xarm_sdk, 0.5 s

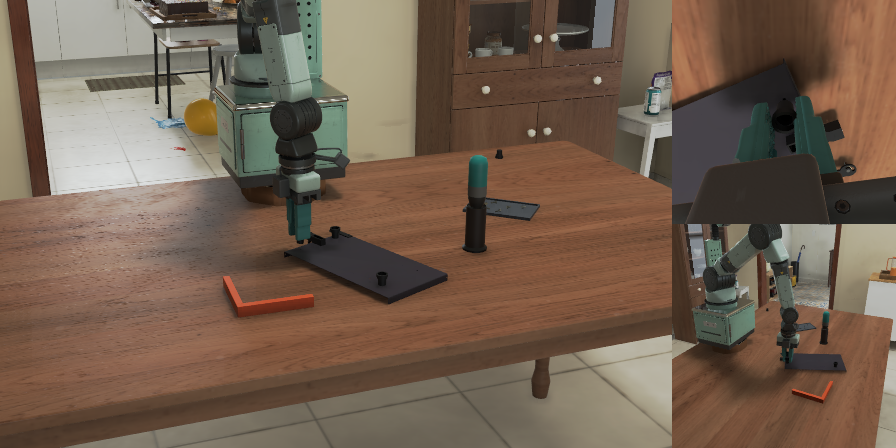R 382 -73 52, -1 1 -100, -98 -17 1, 19. Camera 1975 -530 685, -89 30 -35, 32 95 -1
arm.set_servo_cartesian([381.8, -73.4, 51.8, 179.5, 0.4, -80.0])
arm.set_gripper_position(176)

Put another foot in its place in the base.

arm.set_servo_cartesian([382.3, -73.4, 42.5, 179.6, 0.1, -79.9])
arm.set_gripper_position(4)
